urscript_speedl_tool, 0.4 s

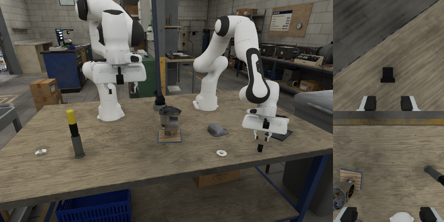R -182 226 730, 0 100 0, -98 0 -22, 80. L 474 505 812, -17 91 -39, -92 0 40, 31. Camera 1325, 0 40 92, 100 1 0

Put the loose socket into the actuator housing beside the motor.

speedl(in_tool([0.000, 0.001, 0.000, 0.00, 0.00, 0.00]), a=5) # right
rq_move(0) # right
speedl(in_tool([-0.003, 0.000, 0.015, 0.00, 0.00, 0.00]), a=5) # left
rq_move(155) # left
